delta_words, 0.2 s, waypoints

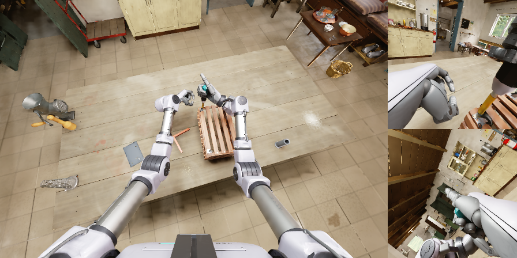R -1 524 404, -97 -16 -20, -19 -9 98, 0, tips 69 94 80, 21 32 68, 5 29 61, -10 28 59, -27 39 71. L -1 695 459, 72 70 -1, -2 1 -100, 1, tips 16 -34 109, 22 -58 110, 5 -44 74, -11 -40 66, -27 -37 59. Base. Head 0 69. Camera 869, 0 93 36, 100 0 0

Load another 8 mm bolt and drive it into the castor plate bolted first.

R down 1 tipaway 0 open 1t495502500i500502496m500504497r500503496l500500497 L right 0 open 1t500500500i500500500m500500500r500500500l500500500
